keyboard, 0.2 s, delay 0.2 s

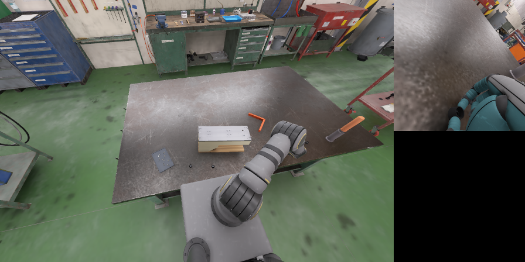R 583 792 400, 0 100 1, 74 0 67, 6, tips 15 26 90, 15 52 91, 5 37 55. Base. Camera 1551, 0 80 59, 100 0 0

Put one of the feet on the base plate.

> d1 r13 s1 x3 thumb 0 0 -1 middle 0 0 1
